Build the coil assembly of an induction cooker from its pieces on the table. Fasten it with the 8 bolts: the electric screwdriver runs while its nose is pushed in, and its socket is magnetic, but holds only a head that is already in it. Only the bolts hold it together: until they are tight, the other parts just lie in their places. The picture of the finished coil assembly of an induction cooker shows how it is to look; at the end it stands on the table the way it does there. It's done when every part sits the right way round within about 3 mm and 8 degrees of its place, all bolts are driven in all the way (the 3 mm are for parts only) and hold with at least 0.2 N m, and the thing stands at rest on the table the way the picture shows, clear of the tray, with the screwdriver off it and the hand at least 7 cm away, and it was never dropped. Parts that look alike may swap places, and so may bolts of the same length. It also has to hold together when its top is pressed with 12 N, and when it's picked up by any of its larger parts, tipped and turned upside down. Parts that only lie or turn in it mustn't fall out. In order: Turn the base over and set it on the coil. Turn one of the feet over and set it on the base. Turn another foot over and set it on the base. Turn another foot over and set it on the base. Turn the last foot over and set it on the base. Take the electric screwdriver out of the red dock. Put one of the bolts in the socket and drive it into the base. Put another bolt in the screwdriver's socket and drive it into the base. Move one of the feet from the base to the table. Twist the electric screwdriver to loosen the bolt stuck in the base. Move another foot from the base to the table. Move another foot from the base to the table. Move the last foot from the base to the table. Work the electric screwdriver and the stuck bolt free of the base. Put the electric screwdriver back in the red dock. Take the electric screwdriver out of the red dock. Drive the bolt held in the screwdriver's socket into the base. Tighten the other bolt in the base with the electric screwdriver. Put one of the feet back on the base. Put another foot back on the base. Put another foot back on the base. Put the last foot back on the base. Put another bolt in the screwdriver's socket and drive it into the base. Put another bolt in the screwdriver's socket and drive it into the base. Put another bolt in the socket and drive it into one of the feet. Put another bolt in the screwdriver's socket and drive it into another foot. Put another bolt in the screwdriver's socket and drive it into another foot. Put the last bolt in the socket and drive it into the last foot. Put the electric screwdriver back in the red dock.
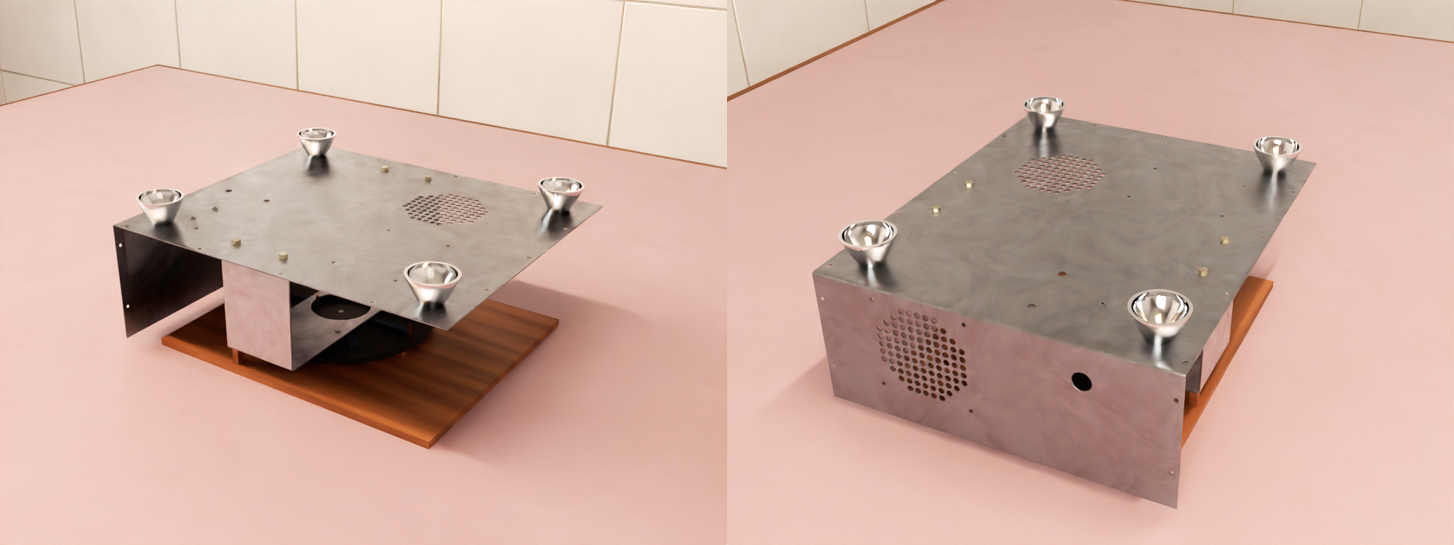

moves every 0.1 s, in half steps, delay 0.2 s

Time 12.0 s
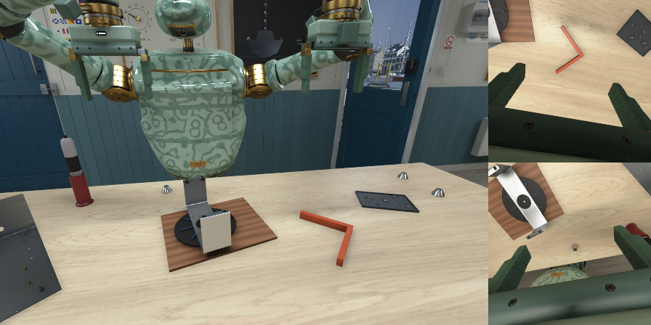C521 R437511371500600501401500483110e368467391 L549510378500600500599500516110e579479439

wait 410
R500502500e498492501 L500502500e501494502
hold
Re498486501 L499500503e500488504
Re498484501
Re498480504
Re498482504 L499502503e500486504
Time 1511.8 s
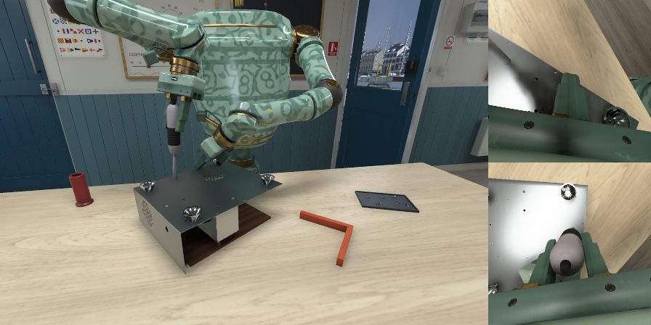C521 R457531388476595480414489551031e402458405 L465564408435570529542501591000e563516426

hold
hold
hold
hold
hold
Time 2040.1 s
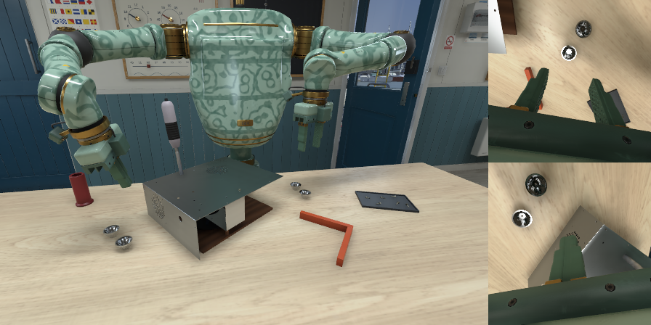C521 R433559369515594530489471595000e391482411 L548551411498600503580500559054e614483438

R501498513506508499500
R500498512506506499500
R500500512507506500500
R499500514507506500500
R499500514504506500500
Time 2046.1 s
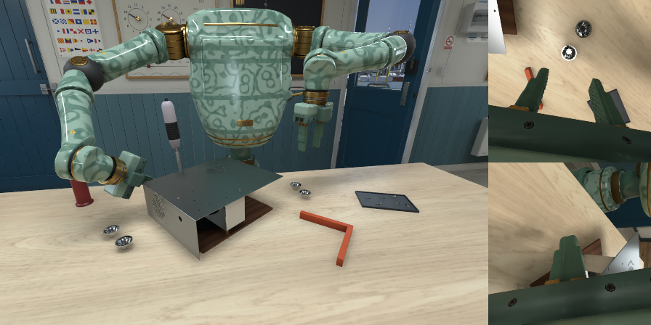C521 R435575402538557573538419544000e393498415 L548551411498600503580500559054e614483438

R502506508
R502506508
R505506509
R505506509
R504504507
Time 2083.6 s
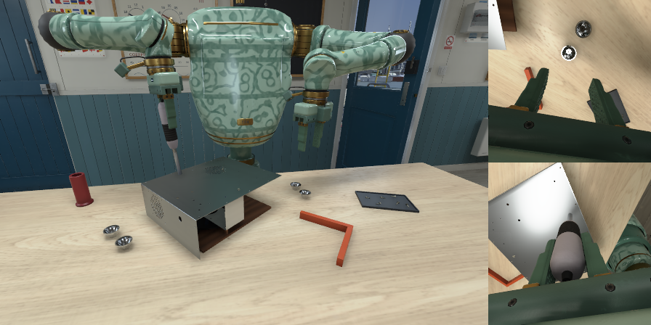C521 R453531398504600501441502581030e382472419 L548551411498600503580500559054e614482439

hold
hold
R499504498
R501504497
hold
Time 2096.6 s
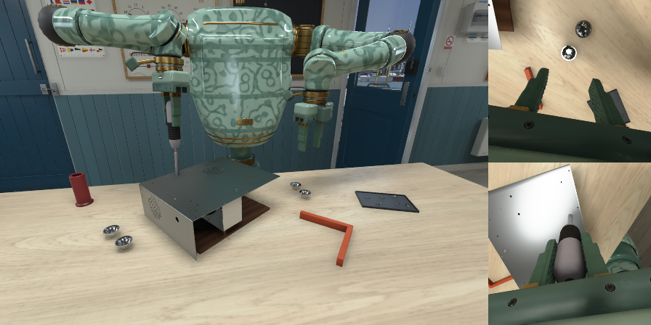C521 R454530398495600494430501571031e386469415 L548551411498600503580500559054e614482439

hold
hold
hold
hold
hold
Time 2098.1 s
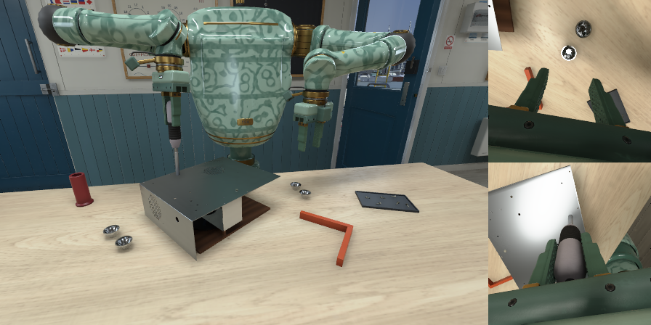C521 R454530398495600494430501571031e386469415 L548551411498600503580500559054e614482439

R500500500501500497490
R500502500501500497490
R501502502501500497490
R501502502501500497532
hold
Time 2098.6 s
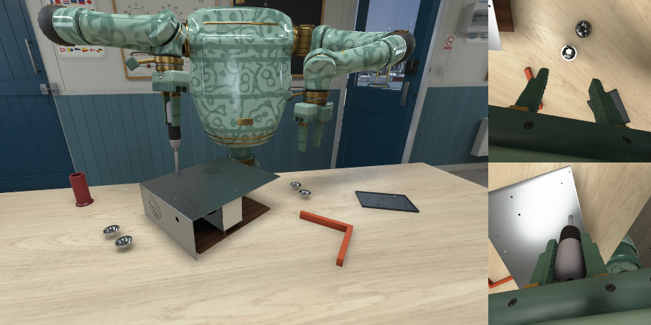C521 R454530398495600493430502571046e386469415 L548551411498600503580500559054e614482439

hold
hold
hold
R500500500
hold
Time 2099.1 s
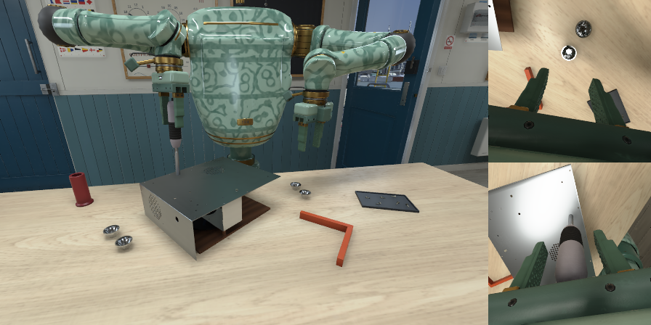C521 R454531398496600494430502571062e385469415 L548551411498600503580500559054e614482439

hold
hold
hold
hold
hold
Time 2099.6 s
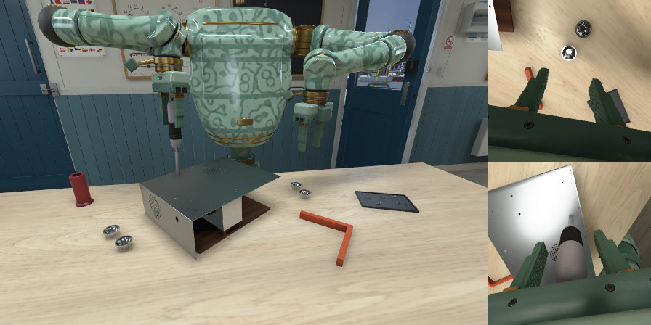C521 R454531398496600494430502571062e385469415 L548551411498600503580500559054e614482439

hold
hold
hold
hold
hold
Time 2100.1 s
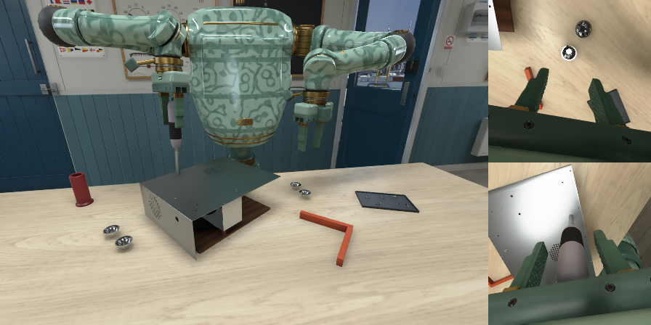C521 R454531398496600494430502571062e385469415 L548551411498600503580500559054e614482439

hold
hold
hold
hold
hold
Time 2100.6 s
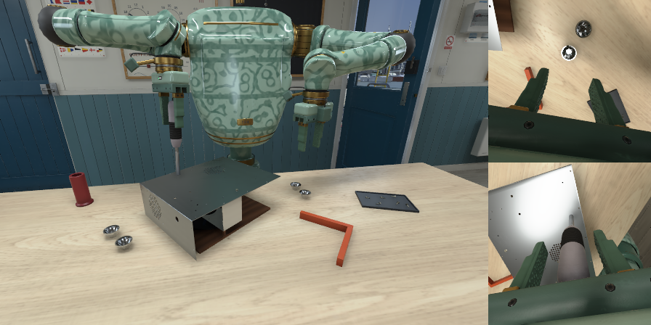C521 R454531398496600494430502571062e385469415 L548551411498600503580500559054e614482439

hold
hold
hold
hold
hold
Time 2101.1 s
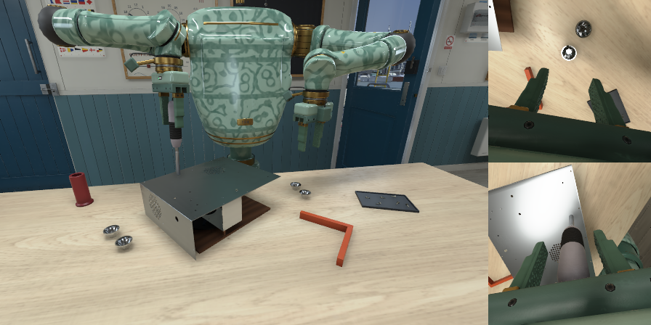C521 R454531398496600494430502571062e385469415 L548551411498600503580500559054e614482439

hold
hold
hold
hold
hold
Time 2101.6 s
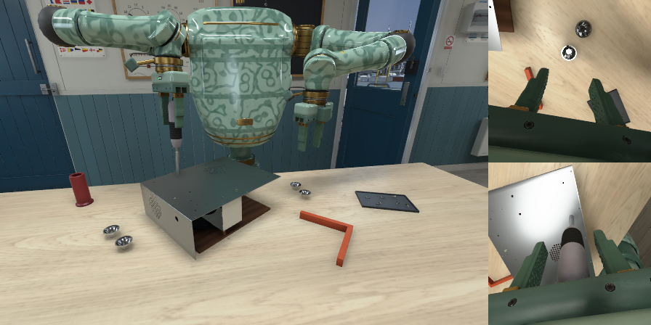C521 R454531398496600494430502571062e385469415 L548551411498600503580500559054e614482439

hold
hold
hold
hold
hold
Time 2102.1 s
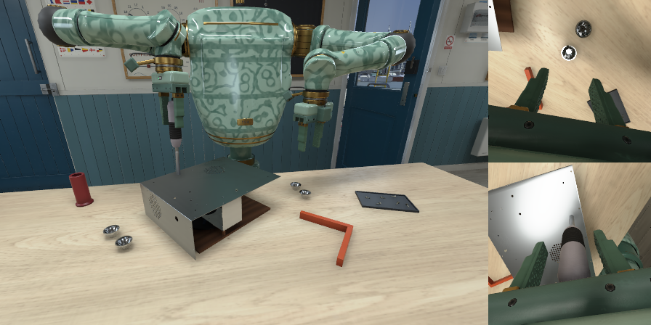C521 R454531398496600494430502571062e385469415 L548551411498600503580500559054e614482439

hold
hold
hold
hold
hold
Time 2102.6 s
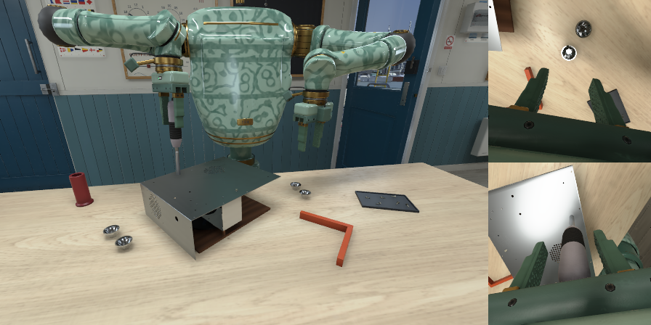C521 R454531398496600494430502571062e385469415 L548551411498600503580500559054e614482439

hold
hold
hold
hold
hold
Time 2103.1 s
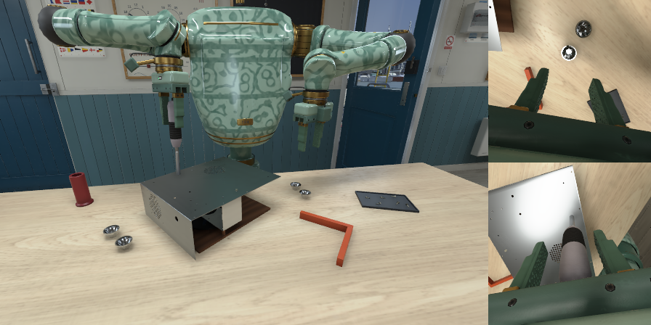C521 R454531398496600494430502571062e385469415 L548551411498600503580500559054e614482439

hold
hold
hold
hold
hold
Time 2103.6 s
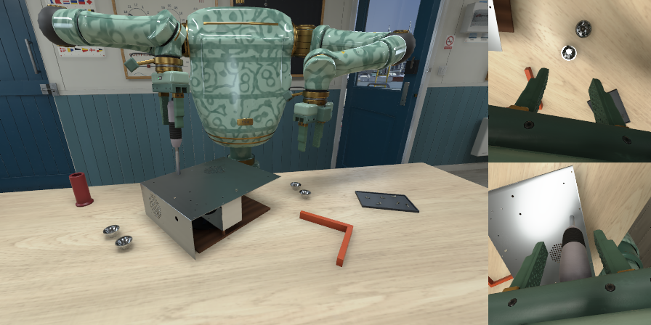C521 R454531398496600494430502571062e385469415 L548551411498600503580500559054e614482439

hold
hold
hold
hold
hold
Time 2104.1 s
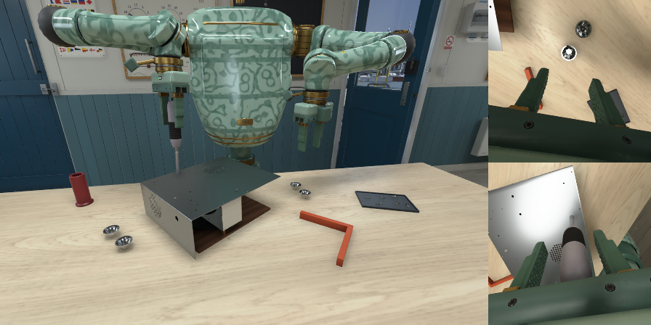C521 R454531398496600494430502571062e385469415 L548551411498600503580500559054e614482439

hold
hold
hold
hold
hold
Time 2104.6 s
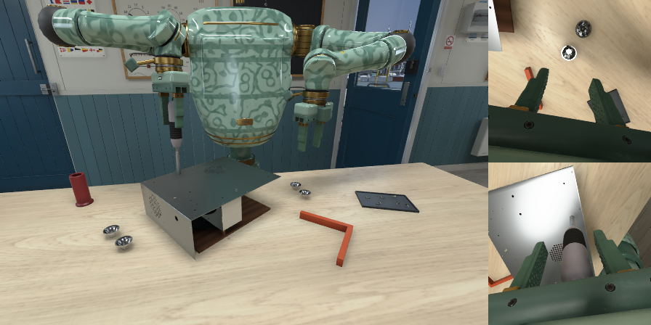C521 R454531398496600494430502571062e385469415 L548551411498600503580500559054e614482439

hold
hold
hold
hold
hold
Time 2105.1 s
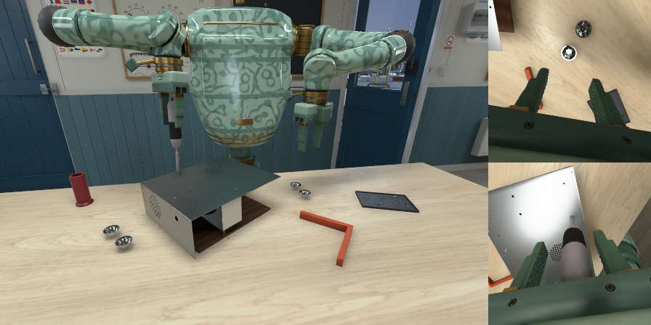C521 R454531398496600494430502571062e385469415 L548551411498600503580500559054e614482439

hold
hold
hold
hold
hold
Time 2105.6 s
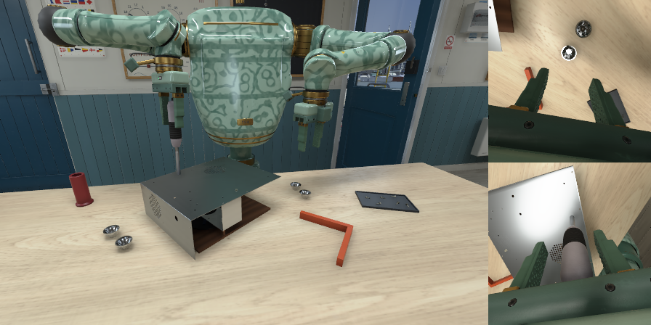C521 R454531398496600494430502571062e385469415 L548551411498600503580500559054e614482439

hold
hold
hold
hold
hold
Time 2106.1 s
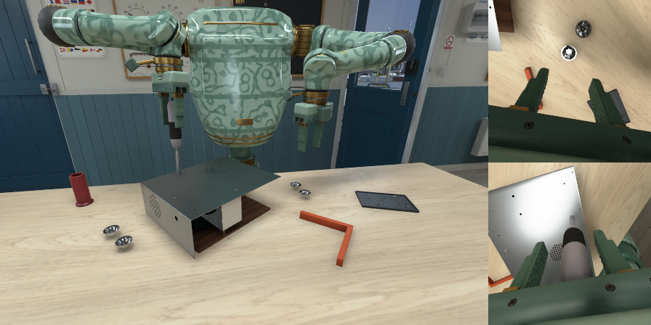C521 R454531398496600494430502571062e385469415 L548551411498600503580500559054e614482439

hold
hold
hold
hold
hold
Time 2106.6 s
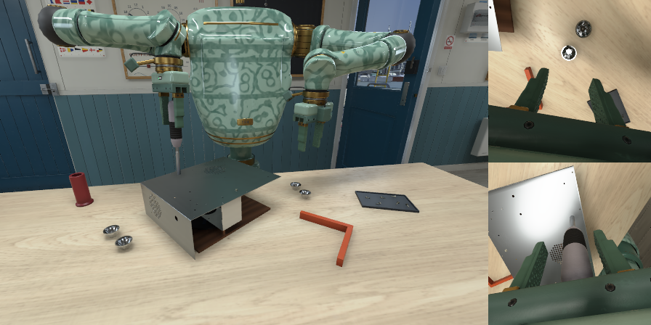C521 R454531398496600494430502571062e385469415 L548551411498600503580500559054e614482439

hold
hold
hold
hold
hold
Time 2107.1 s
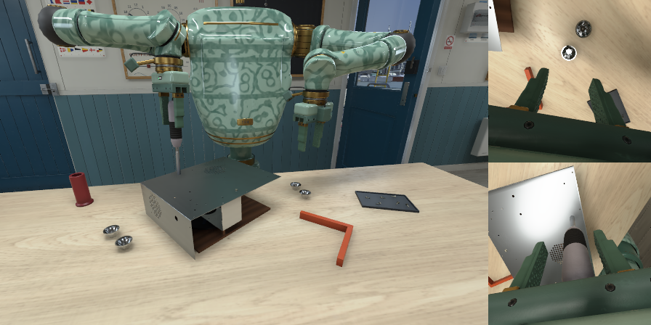C521 R454531398496600494430502571062e385469415 L548551411498600503580500559054e614482439

hold
hold
hold
hold
hold
